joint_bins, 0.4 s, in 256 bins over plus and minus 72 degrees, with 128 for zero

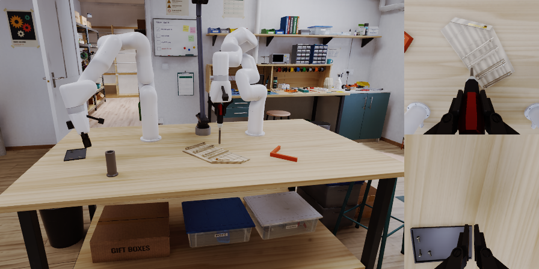R joints 94 -4 -148 138 9 46 -162, 308 -627 843, 4 19 -98, 98 20 8, 8. L joints -24 -30 64 129 28 67 25, 330 28 979, 0 1 -100, 0 -100 -1, 28. Camera 1562 -283 1245, -94 17 -30, 17 98 0

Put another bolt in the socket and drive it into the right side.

108 124 131 136 103 94 127 26 128 128 128 128 128 128 128 0
